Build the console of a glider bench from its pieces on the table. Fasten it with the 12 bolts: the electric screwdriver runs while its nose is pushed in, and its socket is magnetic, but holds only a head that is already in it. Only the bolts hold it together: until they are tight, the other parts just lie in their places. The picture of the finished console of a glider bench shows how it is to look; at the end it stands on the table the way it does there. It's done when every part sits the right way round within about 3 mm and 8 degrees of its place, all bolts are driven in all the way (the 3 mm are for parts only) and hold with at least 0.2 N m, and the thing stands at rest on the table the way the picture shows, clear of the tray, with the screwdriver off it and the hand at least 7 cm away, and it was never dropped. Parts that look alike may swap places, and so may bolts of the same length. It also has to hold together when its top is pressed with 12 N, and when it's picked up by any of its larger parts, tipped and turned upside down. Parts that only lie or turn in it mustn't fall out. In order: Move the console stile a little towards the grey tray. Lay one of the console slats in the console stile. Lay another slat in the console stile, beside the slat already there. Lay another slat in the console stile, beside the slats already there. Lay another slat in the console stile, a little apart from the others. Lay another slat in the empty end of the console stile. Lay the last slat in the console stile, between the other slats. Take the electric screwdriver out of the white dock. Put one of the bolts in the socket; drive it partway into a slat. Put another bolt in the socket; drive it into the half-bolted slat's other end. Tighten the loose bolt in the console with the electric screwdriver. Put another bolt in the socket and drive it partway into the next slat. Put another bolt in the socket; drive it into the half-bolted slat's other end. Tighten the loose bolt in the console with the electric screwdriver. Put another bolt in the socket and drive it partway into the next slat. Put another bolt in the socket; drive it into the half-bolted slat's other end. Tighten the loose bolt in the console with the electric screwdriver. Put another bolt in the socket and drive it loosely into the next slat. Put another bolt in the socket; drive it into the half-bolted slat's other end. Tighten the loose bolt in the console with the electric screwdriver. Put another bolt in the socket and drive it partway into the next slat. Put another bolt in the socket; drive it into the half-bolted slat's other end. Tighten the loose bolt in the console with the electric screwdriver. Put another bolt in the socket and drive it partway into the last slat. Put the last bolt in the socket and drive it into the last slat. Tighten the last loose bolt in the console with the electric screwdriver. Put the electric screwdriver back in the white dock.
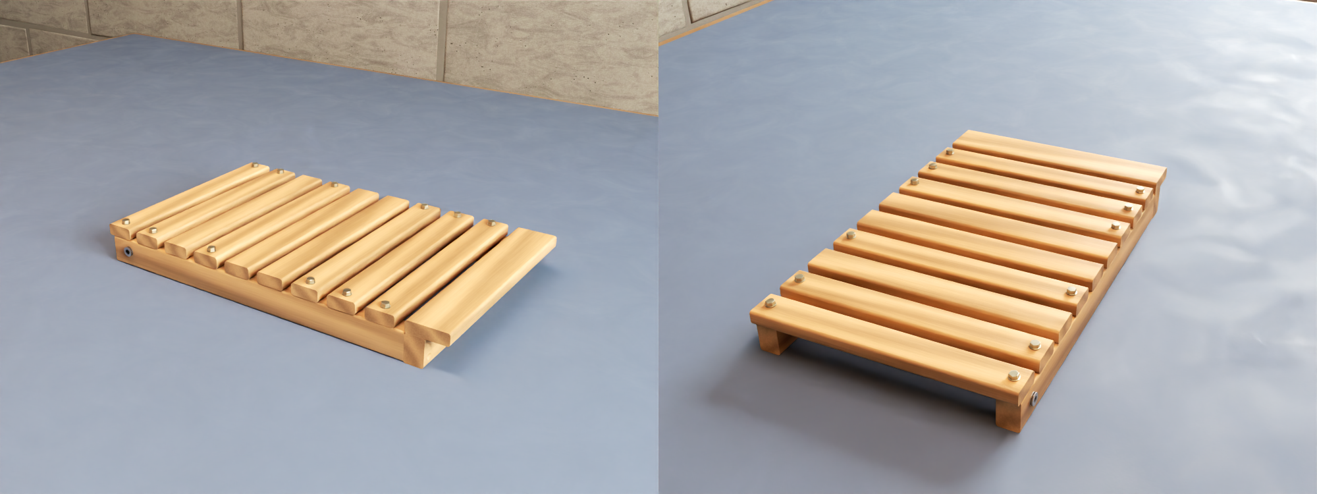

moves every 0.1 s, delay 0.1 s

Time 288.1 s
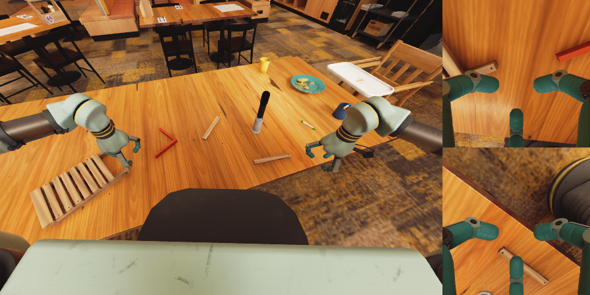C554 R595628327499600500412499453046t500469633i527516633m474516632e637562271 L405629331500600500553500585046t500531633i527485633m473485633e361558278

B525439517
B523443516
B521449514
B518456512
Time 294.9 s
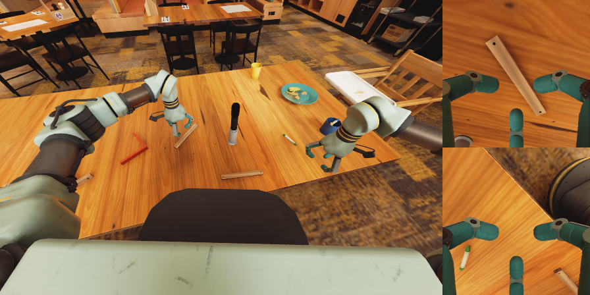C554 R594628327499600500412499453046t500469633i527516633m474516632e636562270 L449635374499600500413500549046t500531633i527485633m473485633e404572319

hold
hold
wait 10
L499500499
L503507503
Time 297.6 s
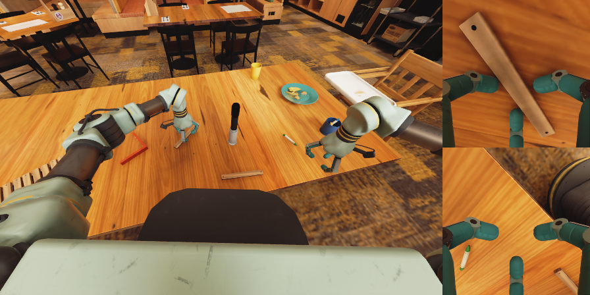C554 R594628327499600500412499453046t500469633i527516633m474516632e636562270 L453650377500600499413500549044t500530633i526485633m474485633e413580321

Lt500490500i490506500m511506500
Lt500494500i495503500m505503500
Lt500497500i496502500m504503500
Lt500500499i498502498m502502498
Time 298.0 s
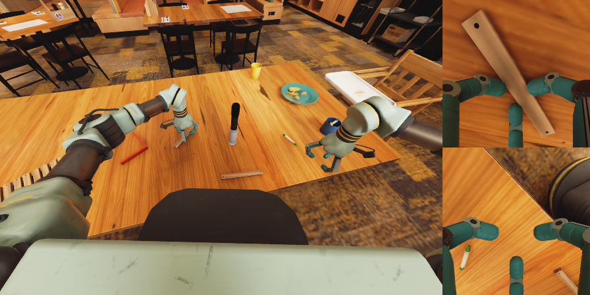C554 R594628327499600500412499453046t500469633i527516633m474516632e636562270 L453650377500600499413500549028t500523633i518489634m482488634e413580321

Lt500498497i495503496m505504496
Lt500498498i496503497
Lt500496498i496504498m504504498
hold
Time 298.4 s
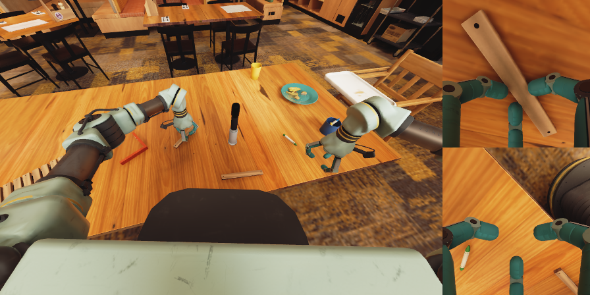C554 R594628327499600500412499453046t500469633i527516633m474516632e636562270 L453650377500600499413500549024t500524632i515490631m485490631e413580321

hold
L499495499
L499491498
L500482498
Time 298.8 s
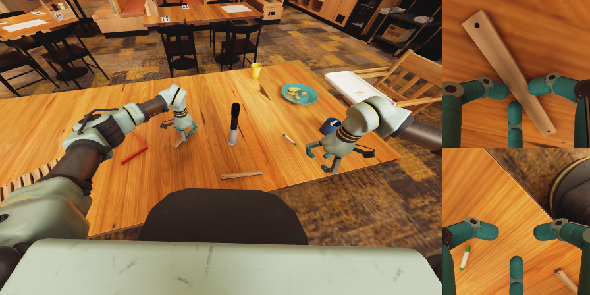C554 R594628327499600500412499453046t500469633i527516633m474516632e636562270 L453649377500600499413500549023t500524633i514490632m486490632e412580321

L501474499
L501468500
L500466500
L499474499
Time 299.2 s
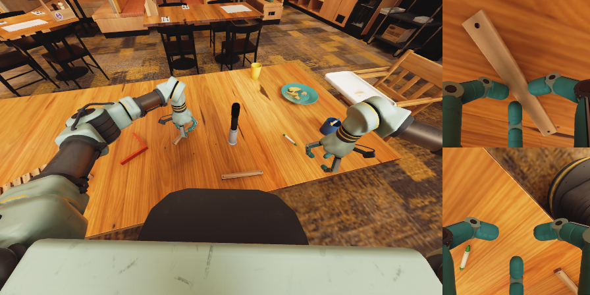C554 R594628327499600500412499453046t500469633i527516633m474516632e636562270 L453639377500600500413500549023t500524633i514490632m486490632e411575322

hold
hold
hold
hold
hold
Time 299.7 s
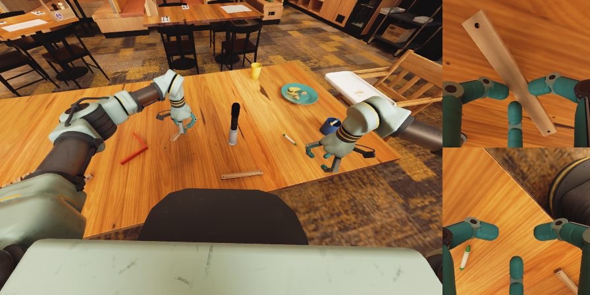C554 R594628327499600500412499453046t500469633i527516633m474516632e636562270 L453637377500600499413500549023t500524633i514490632m486490632e410572322

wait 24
L496499497501499499500
L486499493501496500500
L473500487501491500500
L457500481500486500500
